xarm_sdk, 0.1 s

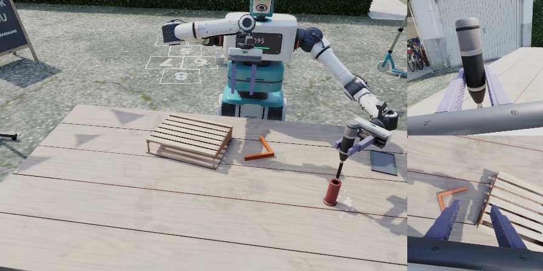R 434 -50 284, 34 0 -94, 1 -100 0, 62. L 710 300 244, 71 -70 -4, -71 -71 0, 36. Base. Camera 1634 -20 875, -82 -13 -56, -15 99 0
right.set_servo_cartesian([433.8, -50.2, 284.1, -180.0, -20.0, 0.4])
right.set_gripper_position(410)
left.set_servo_cartesian([709.9, 299.7, 243.8, 176.0, -87.8, -40.9])
left.set_gripper_position(238)
base.move(0.0, 0.0, 0.0)

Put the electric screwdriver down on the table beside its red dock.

right.set_servo_cartesian([433.3, -50.2, 284.3, -180.0, -20.0, 0.4])
left.set_servo_cartesian([704.7, 300.9, 233.8, 175.8, -87.9, -40.7])
left.set_gripper_position(135)
base.move(-0.1, 0.0, 0.0)
